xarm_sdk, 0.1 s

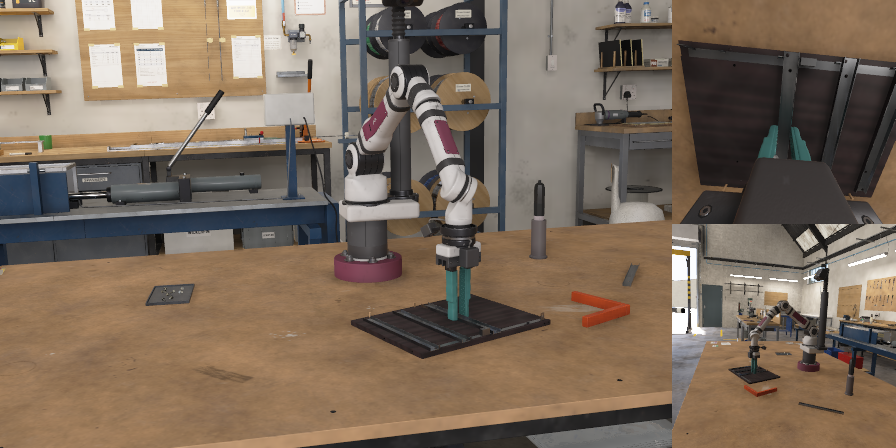R 431 81 23, -1 0 -100, 35 -93 0, 17. Camera 1698 -378 447, -97 17 -18, 18 98 -3
arm.set_servo_cartesian([430.9, 81.4, 23.5, -179.8, 0.5, 20.8])
arm.set_gripper_position(183)

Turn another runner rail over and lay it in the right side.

arm.set_servo_cartesian([430.9, 81.5, 23.4, -179.8, 0.6, 20.9])
arm.set_gripper_position(343)
